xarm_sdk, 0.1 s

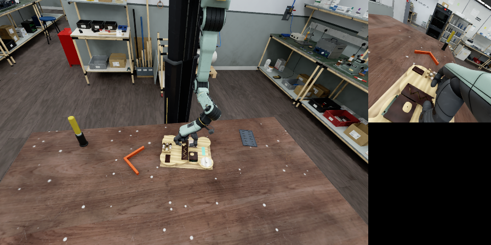R 298 -351 818, 11 -13 -99, -72 -69 1, 27, tips 22 24 129, 22 88 131, 8 52 89, -13 48 80. Base. Camera 687 -853 1592, -47 56 -68, 71 70 9
arm.set_servo_cartesian([298.1, -351.3, 818.2, 179.2, -9.9, -45.8])
arm.set_gripper_position(199)
arm.move_thumb(22.3, 24.2, 128.9)
arm.move_index(22.2, 88.4, 130.8)
arm.move_middle(8.1, 52.3, 89.4)
arm.move_ring(-13.4, 48.0, 79.6)
base.move(0.0, 0.0, 0.0)

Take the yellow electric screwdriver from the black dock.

arm.set_servo_cartesian([298.0, -351.2, 832.0, 179.2, -9.7, -45.8])
arm.move_thumb(22.4, 24.0, 128.9)
arm.move_index(22.2, 88.5, 130.8)
arm.move_middle(8.1, 52.3, 88.8)
arm.move_ring(-13.5, 48.1, 79.1)
base.move(0.1, 0.0, 0.0)
